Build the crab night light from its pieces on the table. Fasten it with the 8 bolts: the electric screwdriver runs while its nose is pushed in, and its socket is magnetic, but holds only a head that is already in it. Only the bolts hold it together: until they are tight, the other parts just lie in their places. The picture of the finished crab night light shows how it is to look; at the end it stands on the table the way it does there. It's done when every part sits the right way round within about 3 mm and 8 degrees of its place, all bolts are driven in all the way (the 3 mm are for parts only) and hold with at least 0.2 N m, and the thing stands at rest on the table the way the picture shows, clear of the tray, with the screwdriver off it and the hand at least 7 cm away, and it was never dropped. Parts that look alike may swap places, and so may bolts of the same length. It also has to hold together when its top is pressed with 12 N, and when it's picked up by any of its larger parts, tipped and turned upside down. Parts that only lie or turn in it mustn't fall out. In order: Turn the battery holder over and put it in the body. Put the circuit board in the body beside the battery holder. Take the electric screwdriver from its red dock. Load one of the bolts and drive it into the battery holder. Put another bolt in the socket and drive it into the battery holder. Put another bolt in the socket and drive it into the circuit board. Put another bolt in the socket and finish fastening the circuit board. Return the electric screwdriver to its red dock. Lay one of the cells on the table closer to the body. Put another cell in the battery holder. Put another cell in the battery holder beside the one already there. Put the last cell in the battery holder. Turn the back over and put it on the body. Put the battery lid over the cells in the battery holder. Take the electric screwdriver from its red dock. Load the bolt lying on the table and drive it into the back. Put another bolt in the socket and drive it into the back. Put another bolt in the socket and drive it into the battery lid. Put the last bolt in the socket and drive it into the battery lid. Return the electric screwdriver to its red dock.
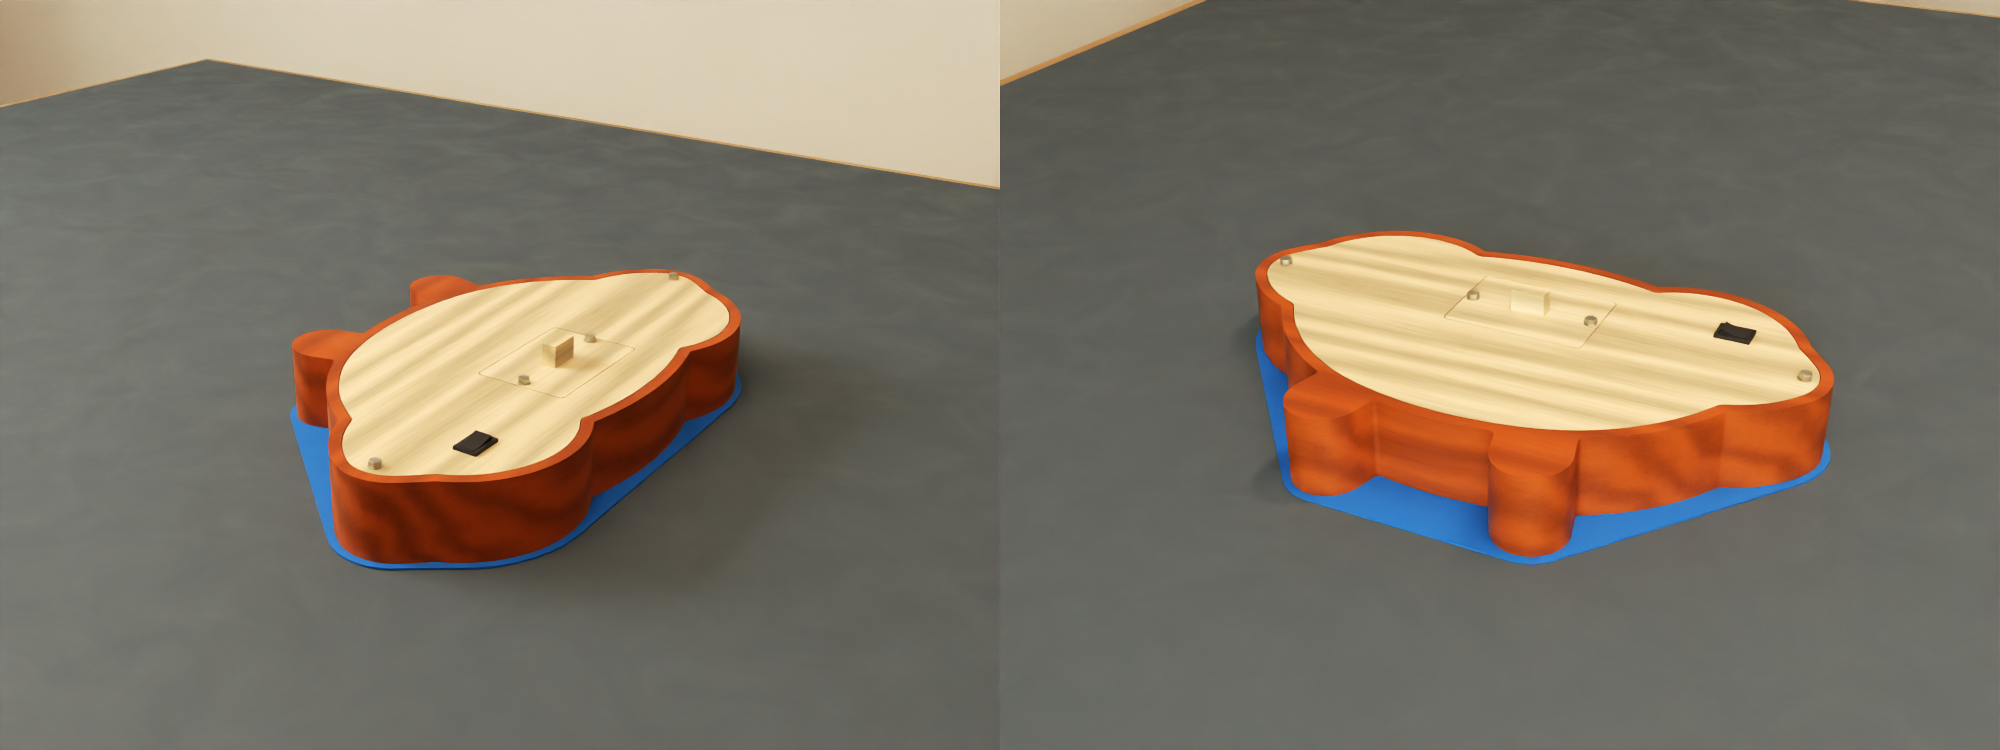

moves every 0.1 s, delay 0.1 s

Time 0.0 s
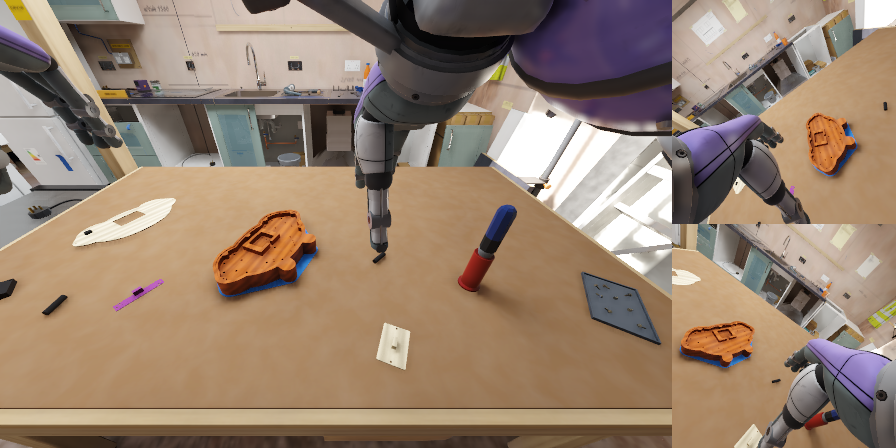C537 R513536304500600500500500600096t515488623i521606624m504606625r487607622e582515290 L434524308500600500500500400096t515512623i521394624m504394625r487393622e387530260 E500537

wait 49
R500498500 L500498500
R500492499 L500492499e500493499
R500484499 L500484499e500484498
R500477499501500500500 L500477499501500500500e501478497
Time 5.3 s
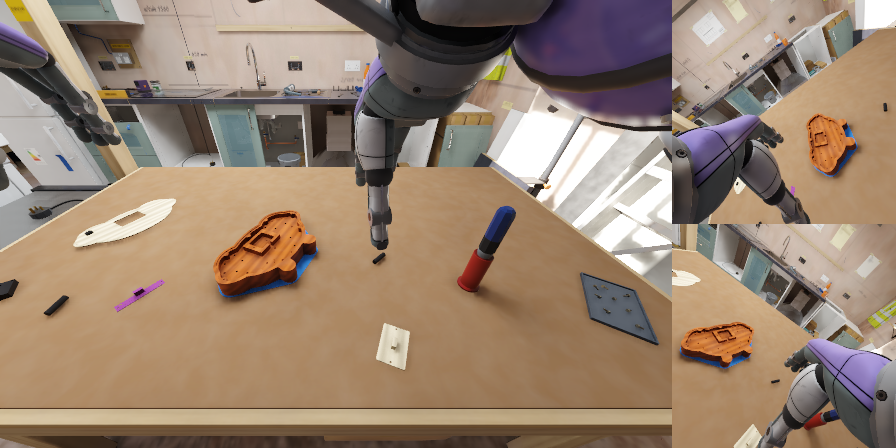C537 R513534304500600500500500600096t515488623i521606624m504606625r487607622e582515290 L434522308500600500500500400096t515512623i521394624m504394625r487393622e388529260 E500537

R500474500e500476497 L500474500e501475498
R500473500e500476497 L500473500e501474498
R500475501e500477498 L500475500e501475498
R500482501 L500482501e501481499
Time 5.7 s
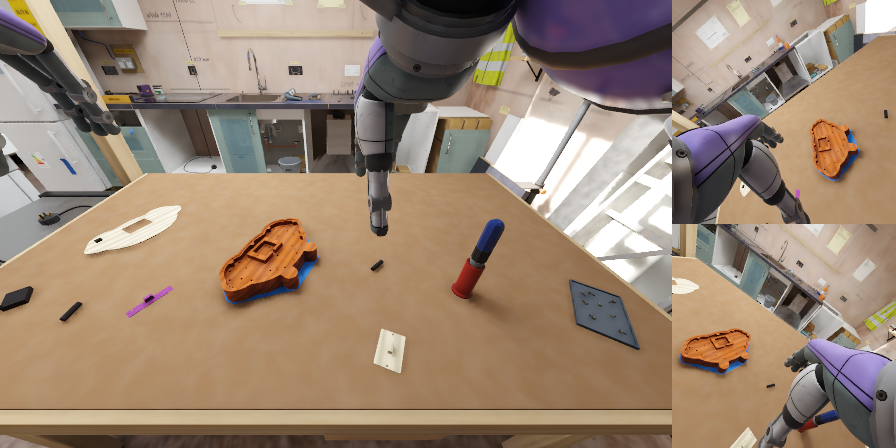C536 R510530305500600501500499600096t515488623i521606624m504606625r487607622e579511289 L431518308500600501501501400096t515512623i521394624m504394625r487393622e386525259 E500537

R500492501499500500500 L500491501499500500500
L500498501
L500501501
hold
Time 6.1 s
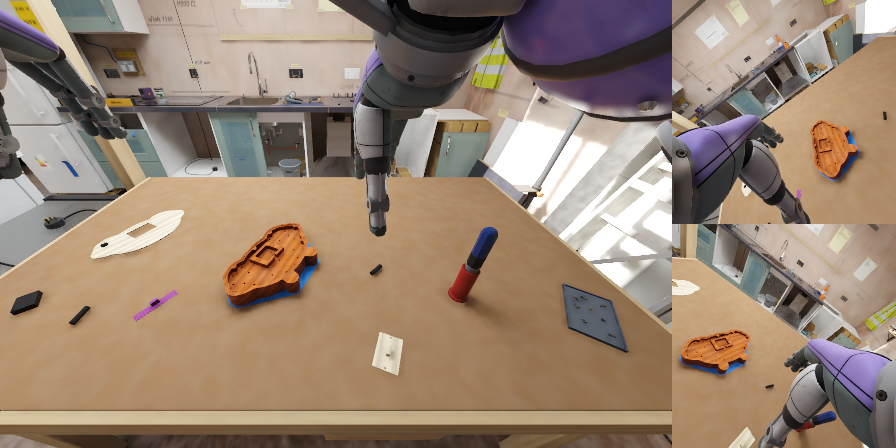C537 R508531313500600500500500600096t515488623i521606624m504606625r487607622e577512296 L428519317500600500500500400096t515512623i521394624m504394625r487393622e383526267 E500537

hold
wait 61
R500501501
R503504505e507498496
R508508509e515496492
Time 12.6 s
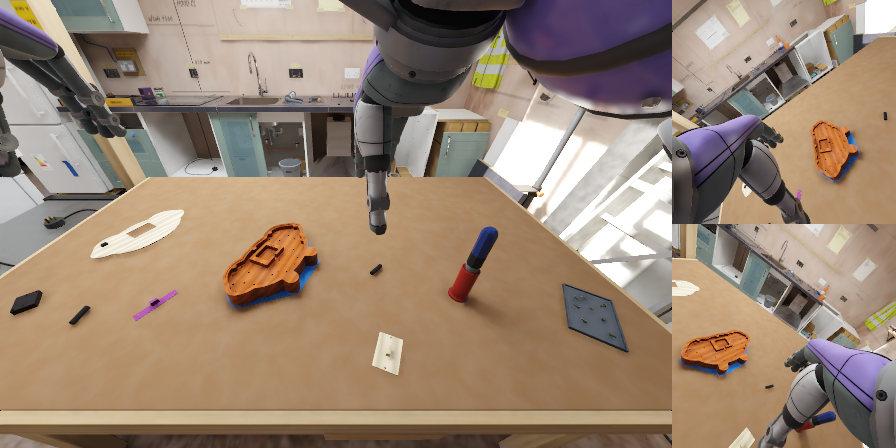C537 R508531313500600500500500600096t515488623i521606624m504606625r487607622e577512295 L428519316500600500500500400096t515512623i521394624m504394625r487393622e383525267 E500537

R518512510500502500500e524496486
R527515510500504500500e532496480
R535517509500505500500e536495474
R538515508500506501500e536498472
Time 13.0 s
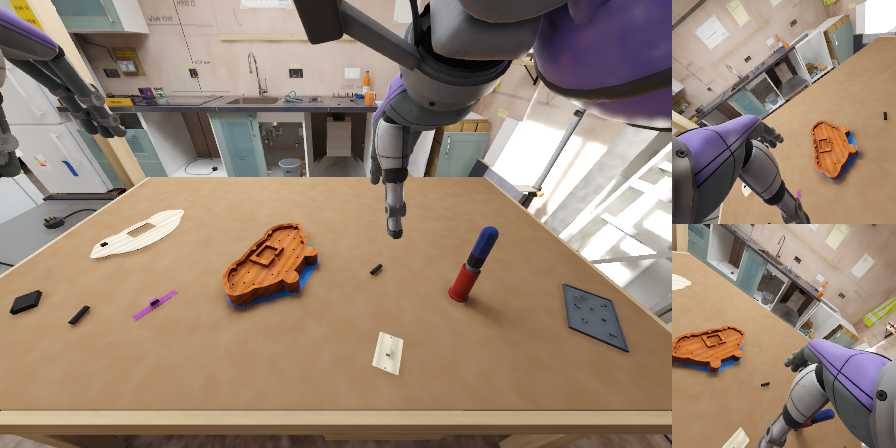C537 R515536317501600500503500600096t515488623i521606624m504606625r487607622e587510290 L428519316500600500500500400096t515512623i521394624m504394625r487393622e384525268 E500537

R541516507500507500500
R541516507500507500500
R541515507500507500500
R540515507500507500500e525514476
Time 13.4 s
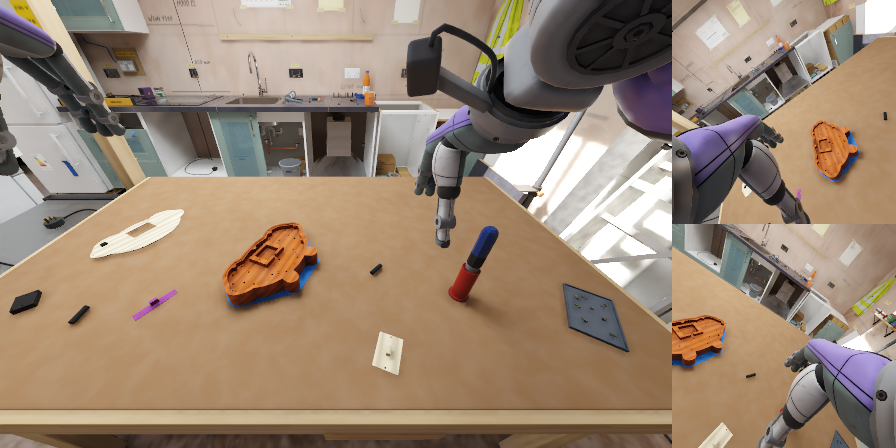C537 R532543320500600500513500599096t515488623i521606624m504606625r487607622e601513279 L428519316500600500500500400096t515512623i521394624m504394625r487393622e383525268 E500537

R541516507500507500500
R541516507500507499500
R540516507500507499500
R539514508500507500500
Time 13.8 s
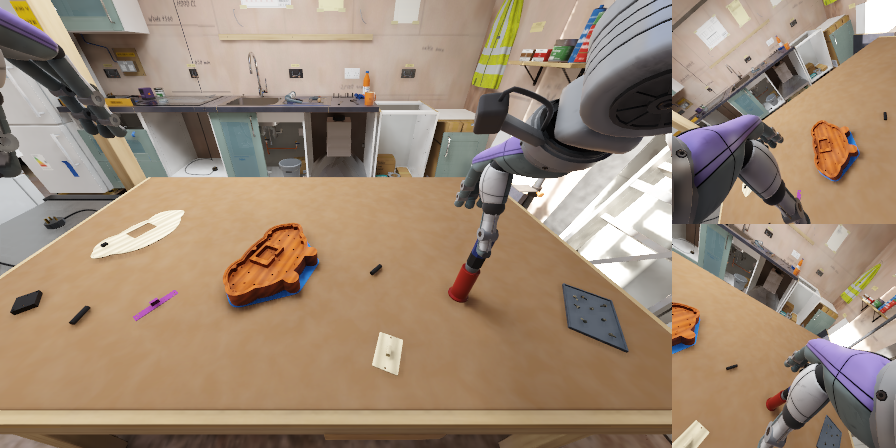C537 R550550323500600499523501597096t515488623i521606624m504606625r487607622e611520268 L428519317500600500500500400096t515512623i521394624m504394625r487393622e383525267 E500537

R536513508500506500500
R533512507501505500500
R525509505501504499500
R516507503500503499500
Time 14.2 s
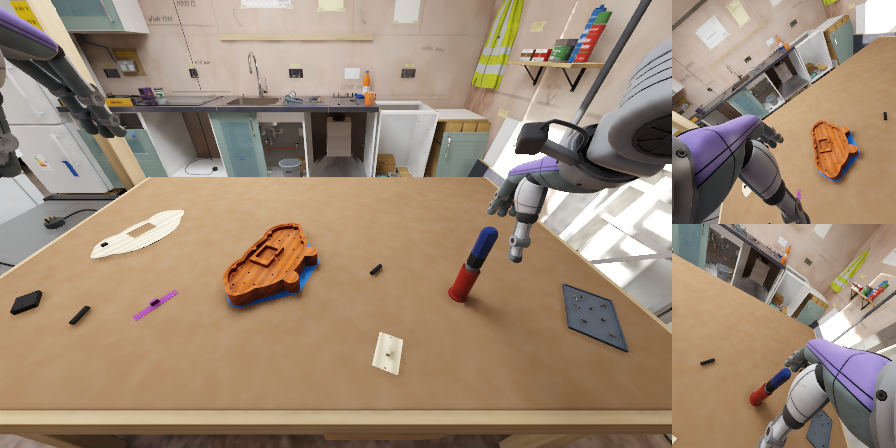C537 R566556326500600500532500595096t515488623i521606624m504606625r487607622e617526258 L428519317500600500500500400096t515512623i521394624m504394625r487393622e383525267 E500537

R507504502
R502501501
hold
hold
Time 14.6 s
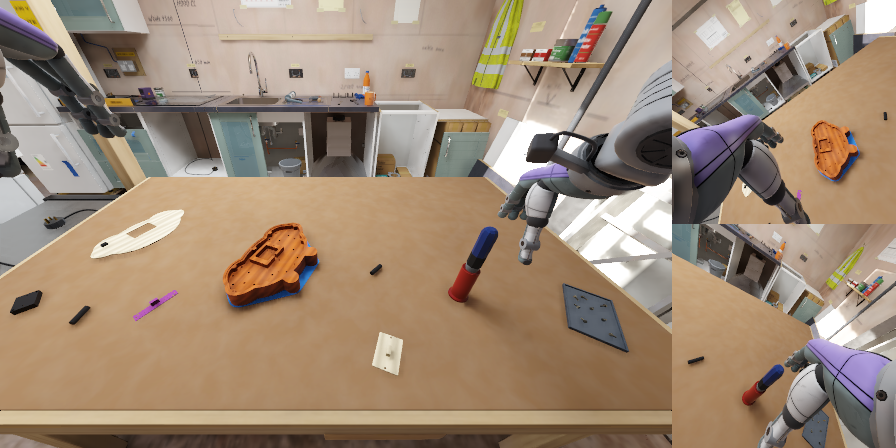C537 R571558327500600500534500594096t515488623i521606624m504606625r487607622e619527256 L428519317500600500500500400096t515512623i521394624m504394625r487393622e383525267 E500537

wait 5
B500502500
B500505500
B499509500
B499513500
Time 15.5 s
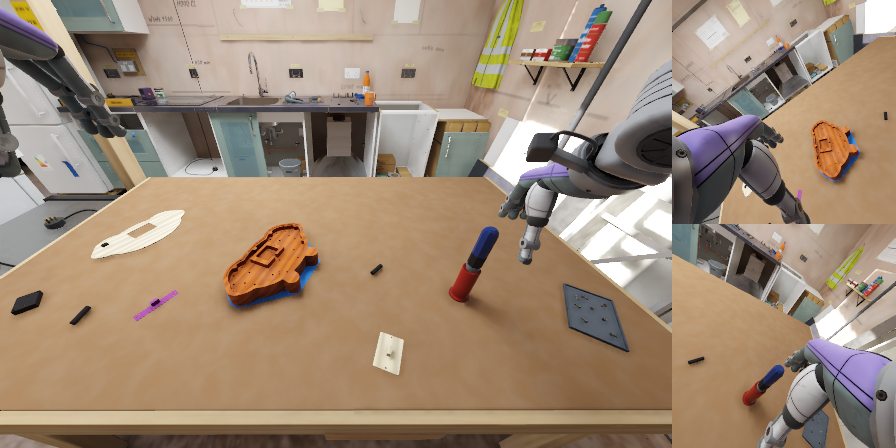C537 R570558327500600500534500594096t515488623i521606624m504606625r487607622e618527256 L428519316500600500500500400096t515512623i521394624m504394625r487393622e383525267 E500537

B499516500
B498519500
B498522500
B498526500
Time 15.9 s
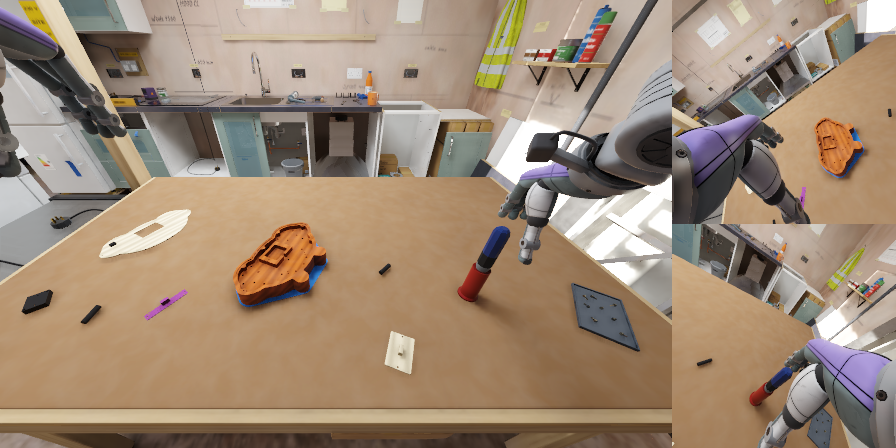C536 R572557324500600500532500595096t515488623i521606624m504606625r487607622e621527254 L430519310500600500502500400096t515512623i521394624m504394625r487393622e385525260 E500537

B498528500
B497530500
B497532500
B497534500
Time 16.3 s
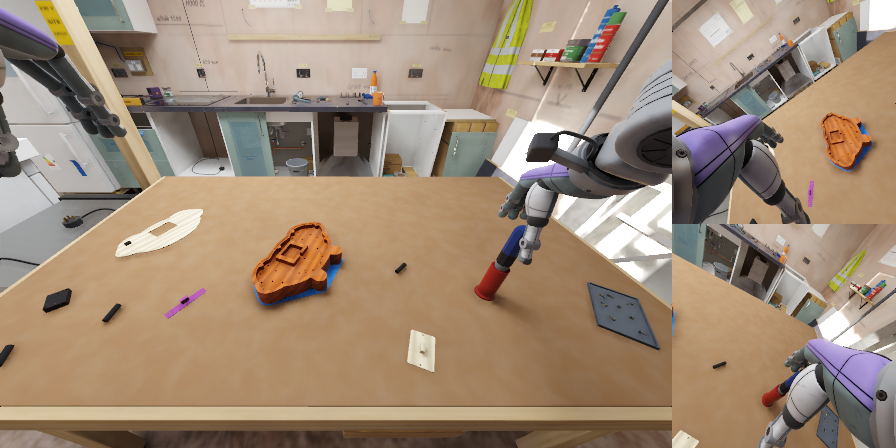C537 R567555321500600500536500593096t515488623i521606624m504606625r487607622e614524249 L425516312500600500498500400096t515512623i521394624m504394625r487393622e379523264 E500537

B497536500
B497537500
B497538500
B497538500
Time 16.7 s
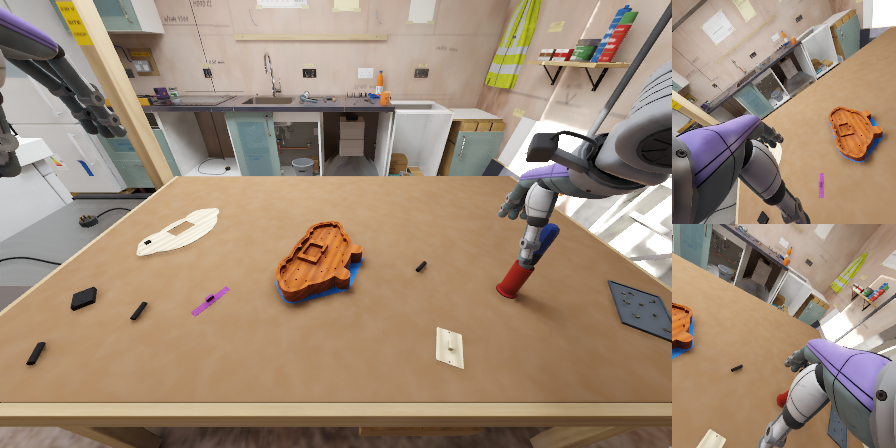C537 R573558321500600500534500594096t515488623i521606624m504606625r487607622e619527250 L431520310500600500500500400096t515512623i521394624m504394625r487393622e384526261 E500537

B497538500
B497539500
B497539500
B497538499
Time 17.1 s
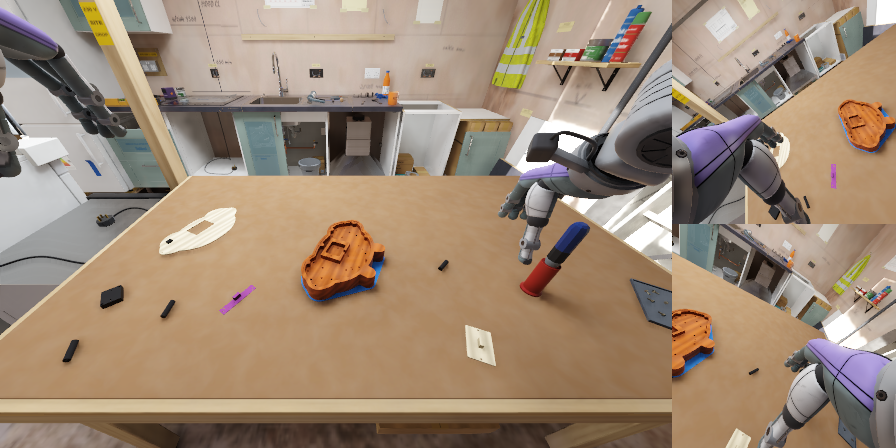C536 R575557325500600500534500594096t515488623i521606624m504606625r487607622e624526254 L433519313500600500501500400096t515512623i521394624m504394625r487393622e388525264 E500537

B497537499
B497535500
B497534500
B497532500
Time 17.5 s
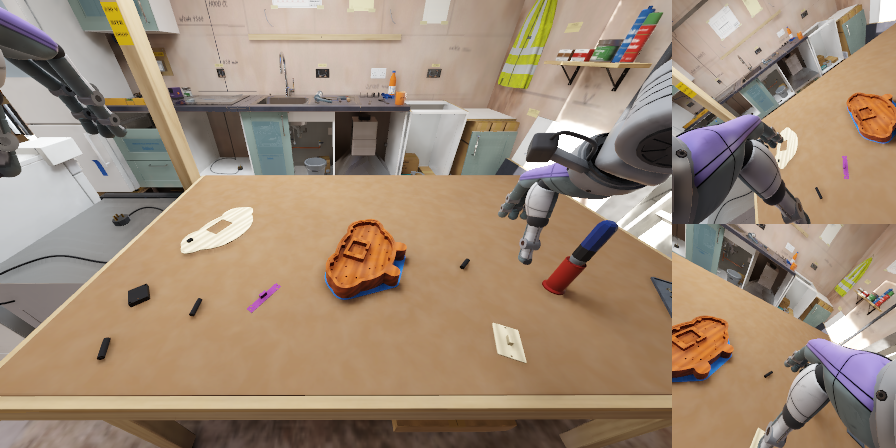C537 R572558321500600500534500594096t515488623i521606624m504606625r487607622e618527250 L429520311500600500500500400096t515512623i521394624m504394625r487393622e383526261 E500537

B498530500
B498527500
B498524500
B498521500
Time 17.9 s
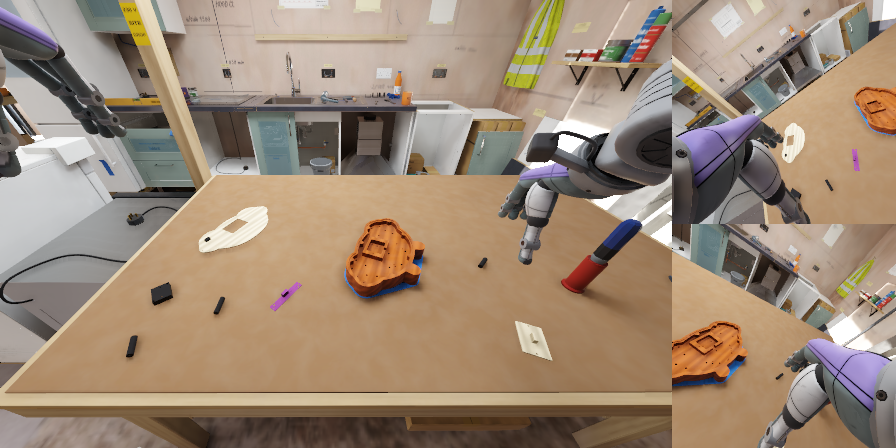C537 R572558322500600500535500594096t515488623i521606624m504606625r487607622e619527250 L429519311500600500500500400096t515512623i521394624m504394625r487393622e384526263 E500537

B498519500
B499516500
B499512500
B499508500
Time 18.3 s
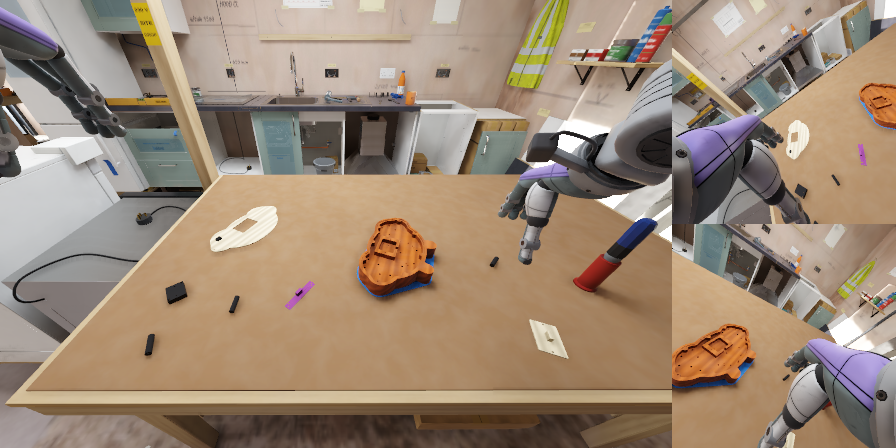C537 R572554322500600500533500594096t515488623i521606624m504606625r487607622e621523252 L430515310500600500501500400096t515512623i521394624m504394625r487393622e386522260 E500537

B500504500
hold
hold
hold
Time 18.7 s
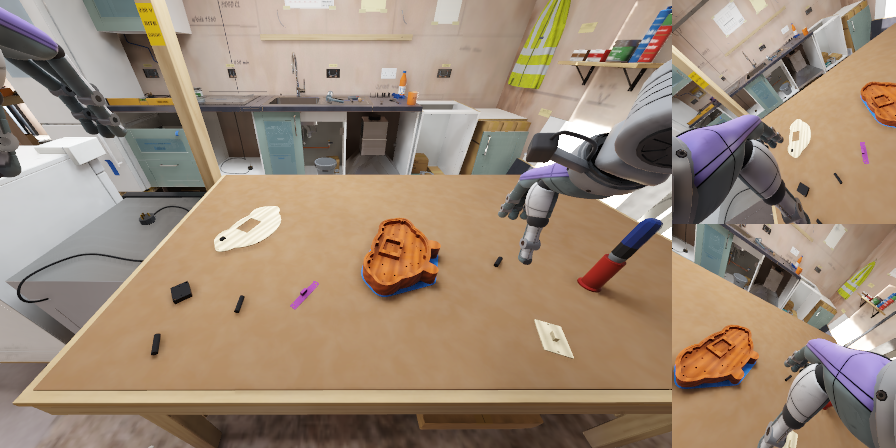C536 R571555323500600500534500594096t515488623i521606624m504606625r487607622e619524252 L428516311500600500501500400096t515512623i521394624m504394625r487393622e384523262 E500537

hold
hold
hold
hold
hold
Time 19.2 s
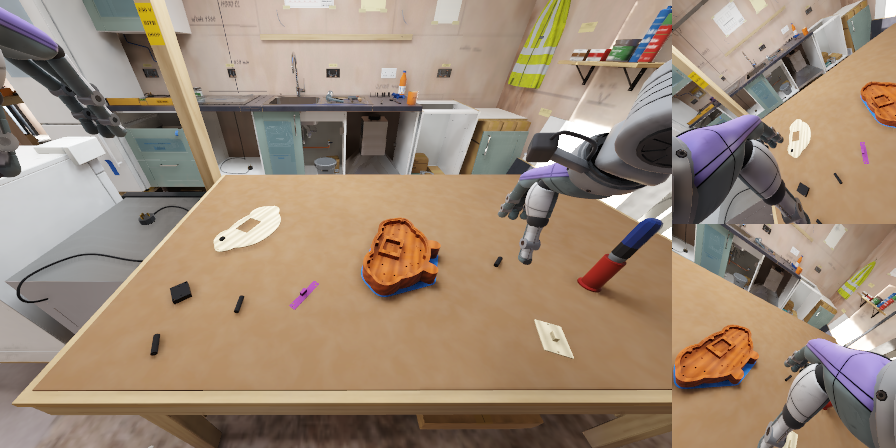C536 R573556323500600500533500594096t515488623i521606624m504606625r487607622e622525253 L431517311500600500501500400096t515512623i521394624m504394625r487393622e386523262 E500537

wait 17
Li498500500m500513500r500505501
Li496500500m500539491r500528499
Li495500500m501557468r501560478
Lm502547453r502559452
Li498500500m502524459r504535447
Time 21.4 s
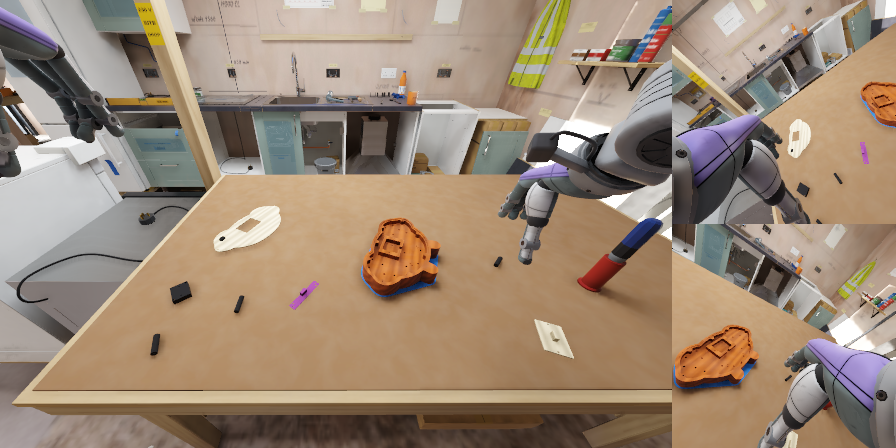C536 R573556323500600500533500594096t515488623i521606624m504606625r487607622e622525253 L431517311500600500501500400084t515512623i517394624m504433615r486425619e386523262 E500537

Lr502508469
Lr500501491
Lr500500496
hold
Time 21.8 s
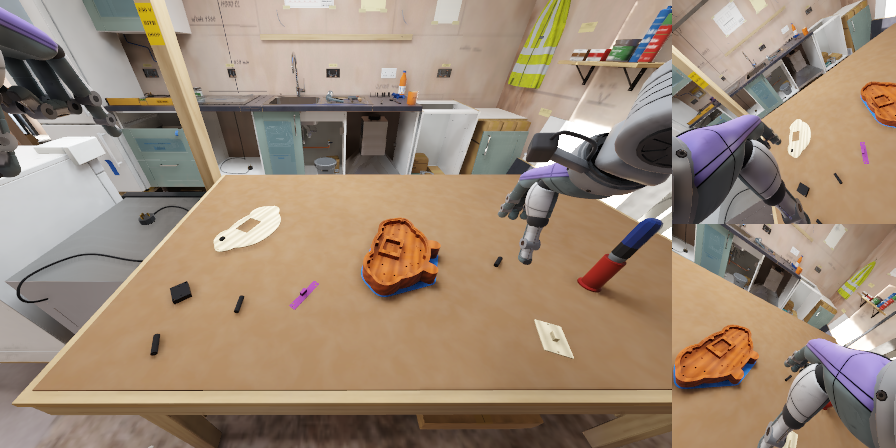C536 R573556323500600500533500594096t515488623i521606624m504606625r487607622e622525253 L431517311500600500501500400072t515512623i516395624m506457575r490460570e386523262 E500537

hold
hold
hold
Ri499500500m500496500
Ri497500500m500476497r500484501
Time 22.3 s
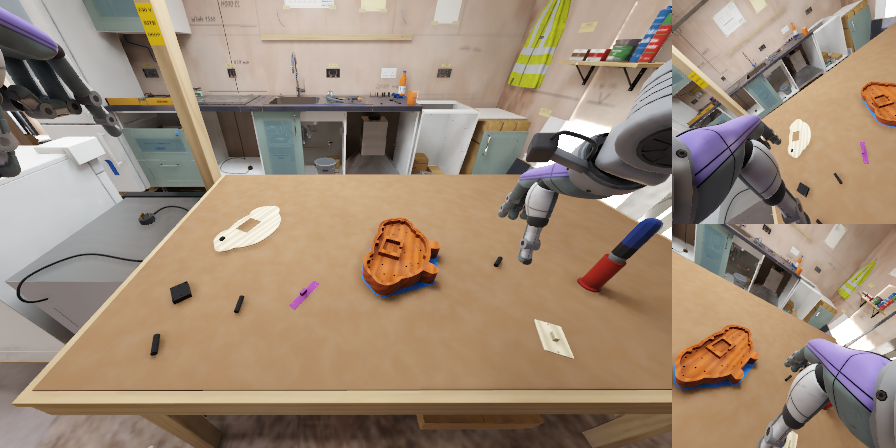C536 R573556323500600500533500594096t515488623i521606624m504606625r487607622e622525253 L431517311500600500501500400072t515512623i516394624m506457575r490460566e386523262 E500537

Ri496500500m501449480r500456492
Ri495500500m502445456r502438465
Rm502465456r503451448
Rm501487473r503477457
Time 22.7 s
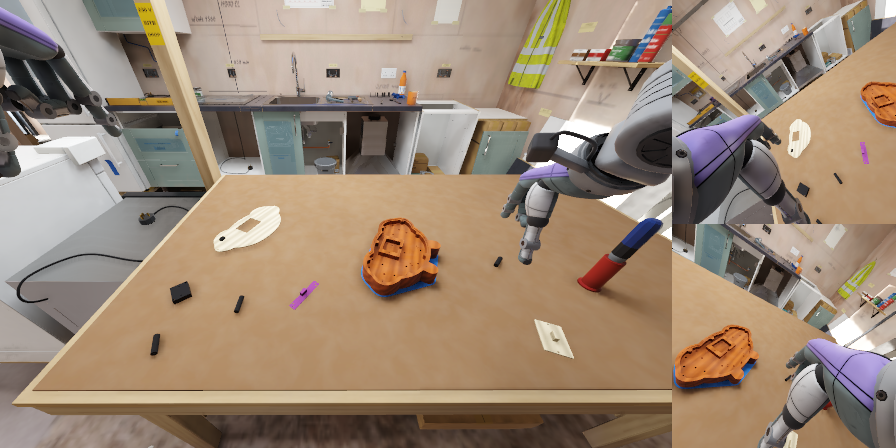C536 R573556323500600500533500594074t515488623i516605624m505549595r488550602e622525253 L431517311500600500501500400072t515512623i516394624m506457575r490460566e386523262 E500537

Rr501496479
Rm500499495r500499493
Rr500501496
Rr500501497
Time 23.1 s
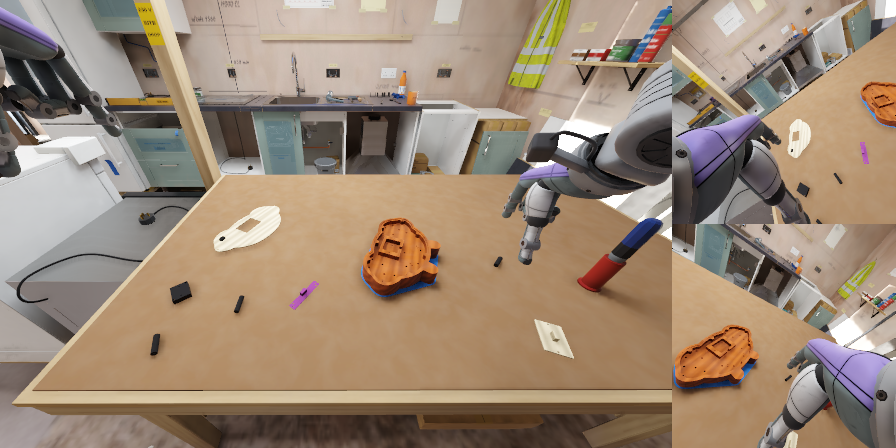C536 R573556323500600500533500594072t515488623i515605624m506544576r490539569e622525253 L431517311500600500501500400072t515512623i516394624m506457575r490460566e386523262 E500537

Rr500501498
hold
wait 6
R498501501501499501500t500505502i500489502 L499504501500501500500t500495501i500505501
R493503502502498504500t500511502i500483500 L497511503500503500500t500489501i499511501e494504490
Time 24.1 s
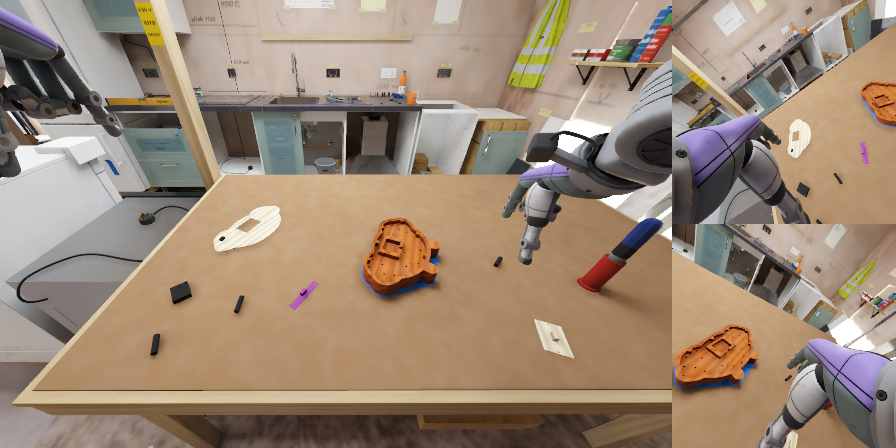C536 R573556323500600500533500594072t515488623i515605624m506544575r490540566e622525253 L431517311500600500501500400072t515512623i516395624m506457575r490460566e386523262 E500537

R487505504503497508500t500511501i500484497 L493520506500506500500t500488501i500511501
R481507506505496511500t500511500i500488490 L490529509500508500500t500489500i500513496
R477509507507495513500t500509496i500495492 L488536512500510500500t500490494i500513488
R475510507508494514500t500510490i500497492 L487538513500511500500t500488487i501514483
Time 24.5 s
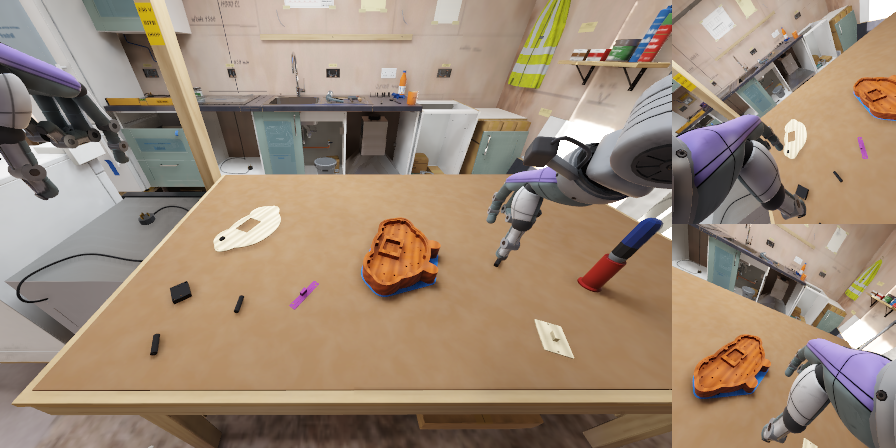C536 R566558326488599505529498596048t515501624i515584619m506544575r490540566e622526252 L428527314499600500491500400049t515498624i515411623m506457575r490460566e383527256 E500537

R474511507508494515500t500511492i500497499 L486540513500512500500t500488483i500506490
R474512507508494516500t501516500i502486495m500500497r500500498 L486539514501512500500t500495490i501503493
R474512507508493515500t502524499i503478492r500500497 L486539515501512499500i500499500
R474512508508493515500t502521499i503481492m500500497r500500497 L487540514500511499500t500497500i500503499m500500499r500500499
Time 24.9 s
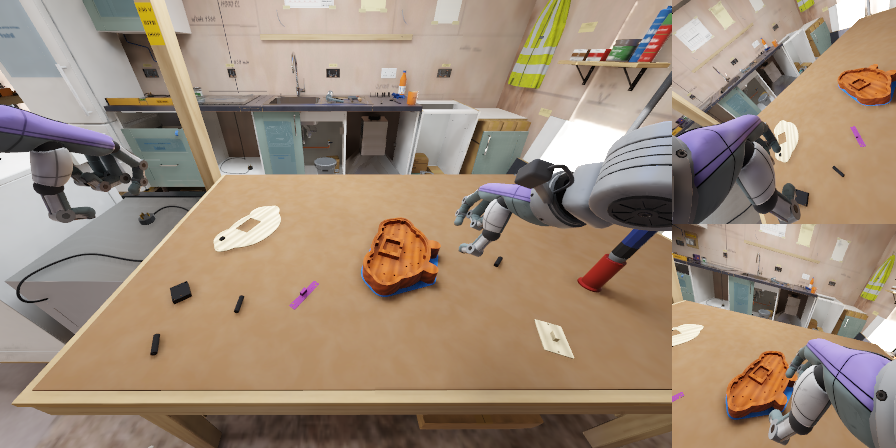C536 R551562329465593514521493598027t516517619i516574613m506544573r490540565e621529249 L419544320499600500473500404032t516486609i516422609m506457574r490460566e376532245 E500537

R473512509508494516500t501512495i501493497m500500497r500500497 L486541513500511500500t501491499i501508498m500500497r500500497
R474512510508494516500t498483494i497517503m500500502r500500503 L487541513500512500500t500489498i501511496
R474513509508494516500t498478496i497520506 L487542513500512500500t501490496i501508496m500500497r500500497
R473512509508494515500t498481497m500500504e496511508 L488542514501512500500t500505499i499493501m500500502r500500502e500505500
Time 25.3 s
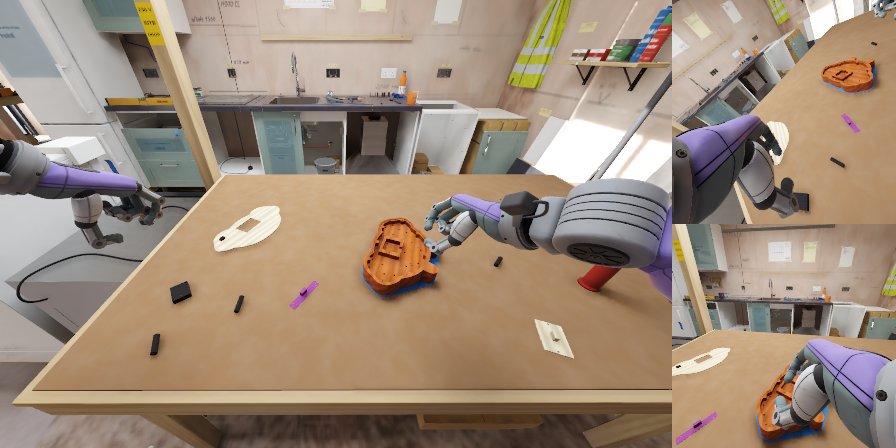C536 R543567333446582519514486598009t517530615i518565609m506544571r490540563e623534250 L416560325500600500459499409021t516479608i517429607m506457572r490460564e377536240 E500537

R472512509508494515500r500500501 L488542514501512500500r500500503
R472513509507494515500t500498499i500502500 L487541513501511500500i499492502
R474512508507494515500 L487542513500511500500
R477511508507495514500 L486540513500512501500
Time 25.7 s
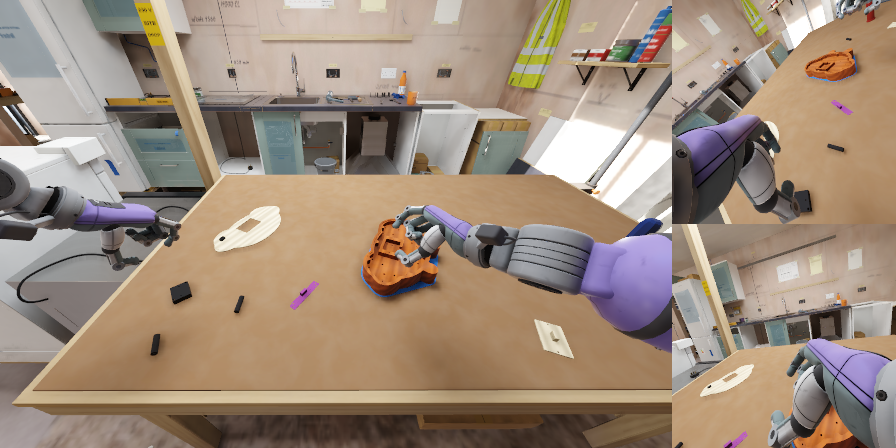C536 R530572336427565521509478597036t515512612i515581613m506544574r490540566e620541255 L411579331500600500443500418028t516483607i516423608m506457574r490460566e378540242 E500537

R480510507506496511500 L486542513500512501500
R487507505504497508500 L487540513500511500500
R493504503502498505500 L487540514500512500500
L487539513501511501500
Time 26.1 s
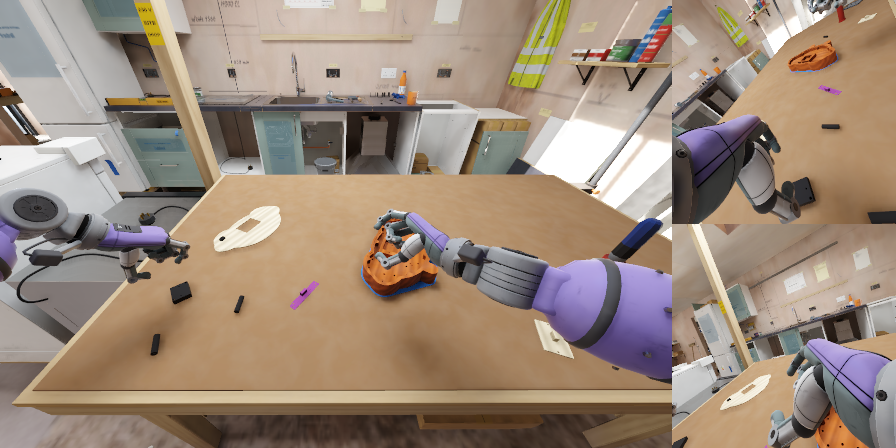C536 R518575339416550520507472596036t515512611i515582613m506544574r490540566e614552257 L402598337500600500428500431029t516484607i516422608m506457574r490460566e379548249 E500537

L489534511501509501500
R500500500 L493530507500506501500
L497524505500503501500
L499519502
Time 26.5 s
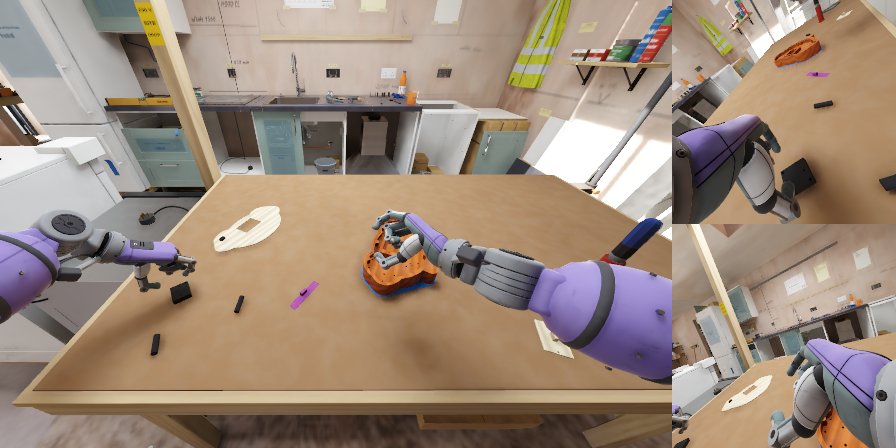C536 R518575339415549520507471596036t515512611i515582613m506544574r490540566e613554257 L398612341500600500420500440029t516484607i516422608m506457574r490460566e386555258 E500537

L499513501
L499506500
hold
hold
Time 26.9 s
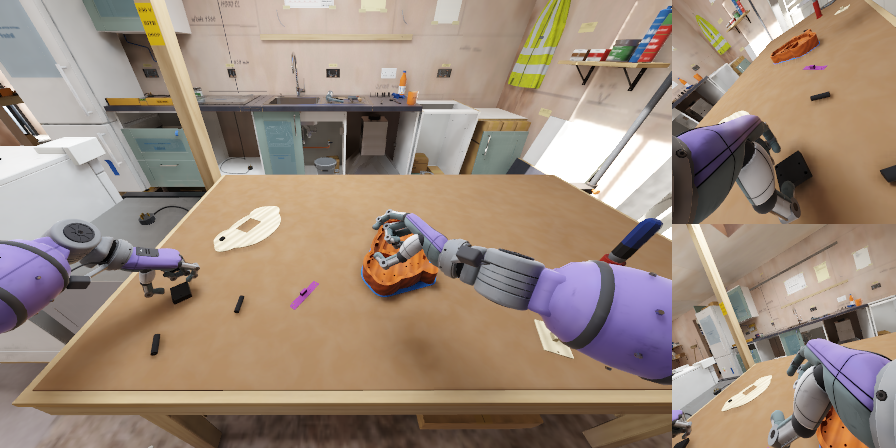C536 R518575339415549521507471596036t515512611i515582613m506544574r490540566e613554257 L398617342499600500420499440029t516484607i516422608m506457574r490460566e388558259 E500537

hold
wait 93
L501503501
L501507501500500499500
L501511500e502501502
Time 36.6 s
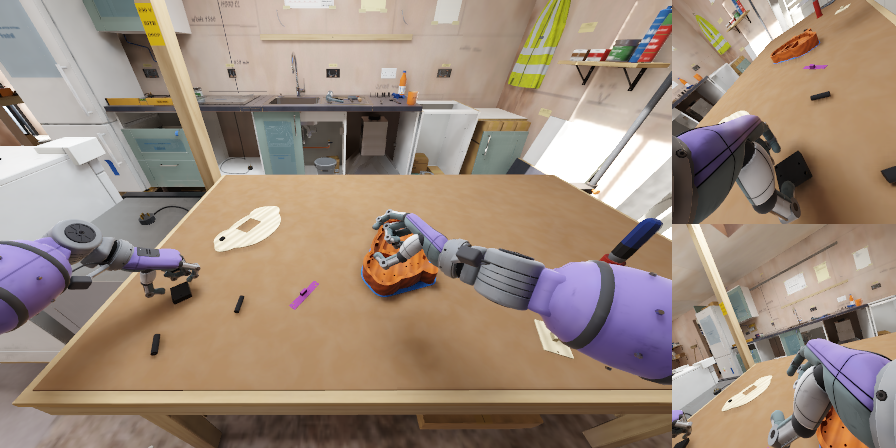C536 R520576339415549520506471596036t515512611i515582613m506544574r490540566e616554258 L400618342499600500420500440029t516484607i516422608m506457574r490460566e390559259 E500537

L500511500
L499509500
L500510500
L500507500
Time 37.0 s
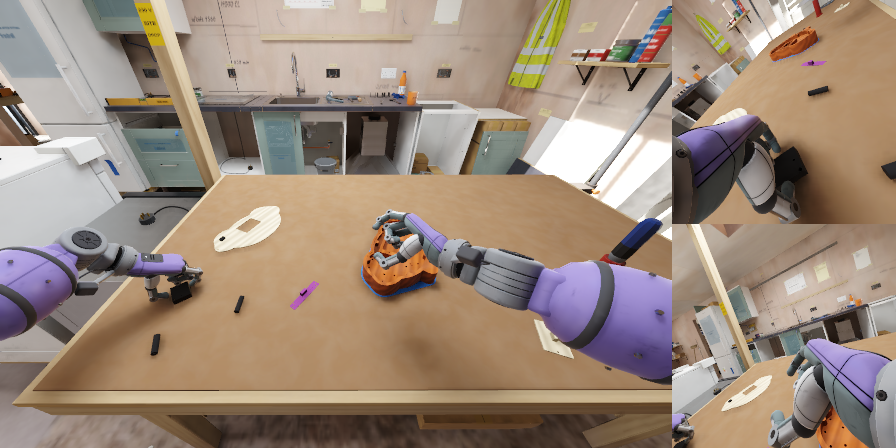C536 R520576339415549520506471596036t515512611i515582613m506544574r490540566e616554258 L400623342500600500420500440029t516484607i516422608m506457574r490460566e391560260 E500537

hold
L500500500
Lt500496499i500503500
Lt501494499i501505500
hold
Li500505500
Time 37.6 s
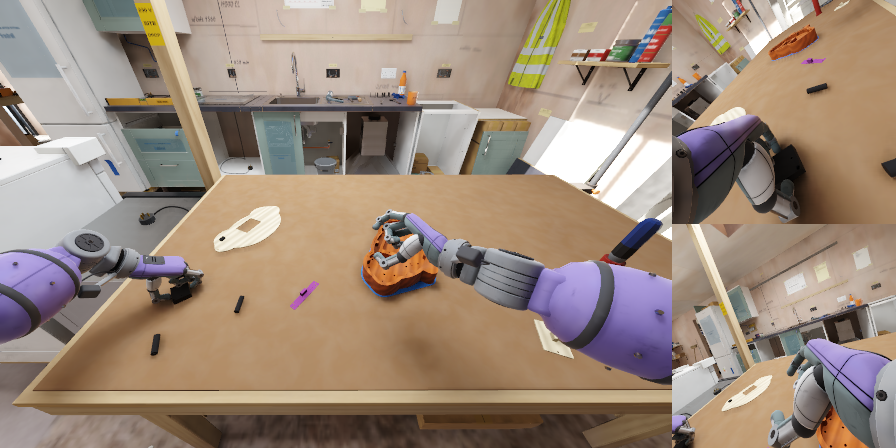C536 R520576339415549520506471596036t515512611i515582613m506544574r490540566e616554258 L400624342500600500420500440025t516481607i516425608m506457574r490460566e392561261 E500537

Lt500502500i500501500
Lt499500500i500503499m500500499r500500499
Lt500497499i501504498m500500497r500500497
Lt500496499
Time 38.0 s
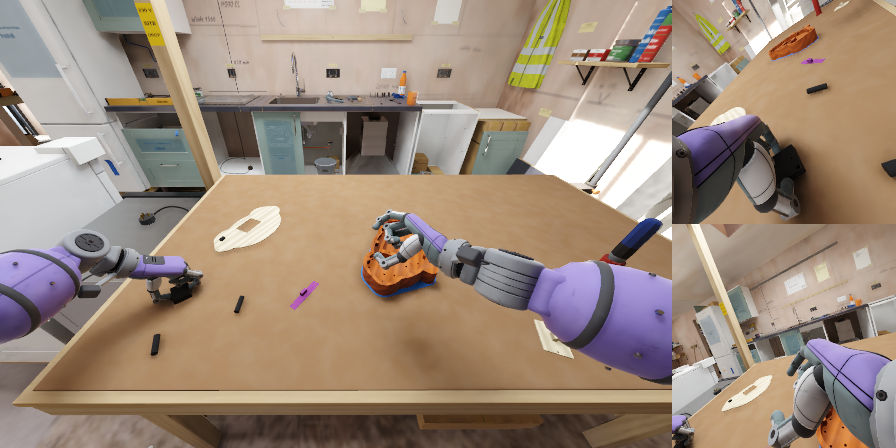C536 R520576339415549520506471596036t515512611i515582613m506544574r490540566e616554258 L400624342500600500420500440024t517480607i517427608m506457574r490460566e392561261 E500537

Lt501494499i501505499m500500497r500500497
Lm500500497r500500497
Lm500500497
Lt500495499m500500497r500500497
